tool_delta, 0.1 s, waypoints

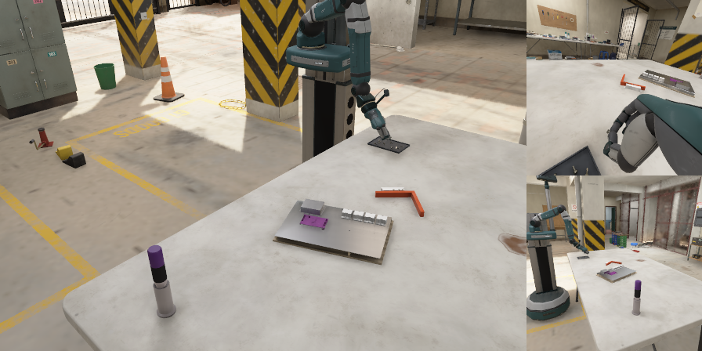R 477 750 1648, 51 85 -9, -17 0 -99, 0, tips 18 38 106, 19 51 108, 7 44 68. Base. Camera 815, -2 48 88, 100 4 0

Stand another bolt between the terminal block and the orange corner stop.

R504496503499500500500t500502499i500498498m500500500 B527500519
